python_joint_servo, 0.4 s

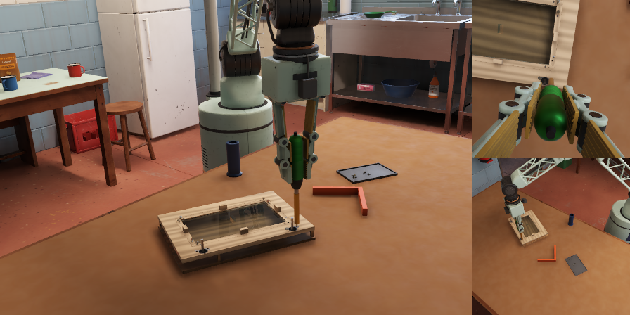R joints 101 45 75 0 61 -15, -137 -899 174, 0 2 -100, 100 7 0, 31. Torso joints 5. Base. Camera -535 -1809 574, 26 90 -35, 95 -30 -5
arm.servo_j([1.756, 0.779, 1.305, -0.001, 1.072, -0.253])
arm.gripper.move(0.031)
torso.move(0.005)
base.move(0.000, 0.000, 0.000)

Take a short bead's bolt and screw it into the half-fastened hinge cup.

arm.servo_j([1.760, 0.785, 1.291, 0.003, 1.082, -0.259])
arm.gripper.move(0.020)
